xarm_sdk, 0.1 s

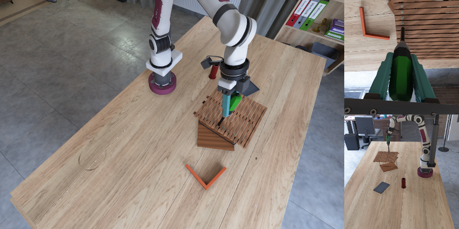R 415 -161 301, 29 -5 -96, 18 98 0, 31. Camera 410 -489 725, -28 41 -87, 82 57 0
arm.set_servo_cartesian([414.8, -161.5, 301.2, 179.8, 17.0, 169.8])
arm.set_gripper_position(326)

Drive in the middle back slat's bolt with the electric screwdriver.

arm.set_servo_cartesian([414.9, -161.7, 298.7, 179.9, 16.9, 169.8])
arm.set_gripper_position(2)
